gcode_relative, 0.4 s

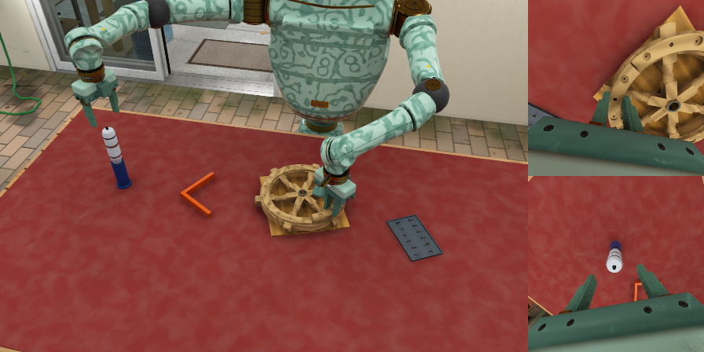R 524 -569 266, 1 -1 -100, -94 34 -1, 72. L 552 96 67, 0 1 -100, -62 -79 0, 22. Base. Camera 1426 115 985, -71 -17 -68, -23 97 -1

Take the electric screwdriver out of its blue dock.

T1 G91 G1 X3.7 Y-1.7 Z-37.3 A0.0 B0.0 C0.0 S72.4
T2 G91 G1 X0.1 Y-1.0 Z-11.1 A-0.7 B-0.1 C-0.1 S0.0
